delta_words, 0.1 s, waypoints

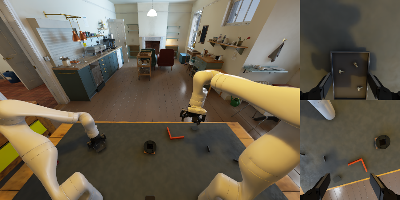R 267 501 460, 0 100 0, -95 0 30, 85. L -443 815 488, -1 100 0, 75 0 67, 78. Camera 843, 0 58 82, 100 0 0

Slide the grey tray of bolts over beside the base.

R right 51 down 20 near 49 cw 22 L right 84 up 3 near 34 tipaway 0 close 22
